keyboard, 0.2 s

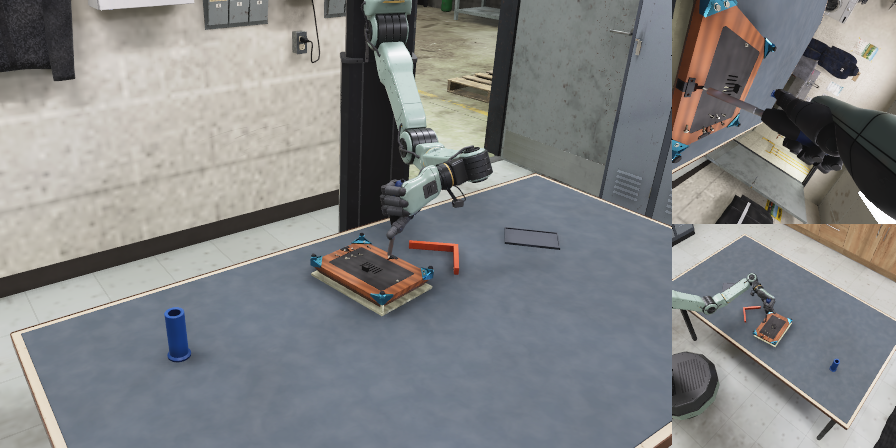R 98 642 1424, -90 23 36, -34 12 -93, 0, tips 80 115 94, 28 40 91, 7 36 74, -15 36 67. Base. Camera 836, 0 44 90, 100 -1 0

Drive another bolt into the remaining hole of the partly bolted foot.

> r4
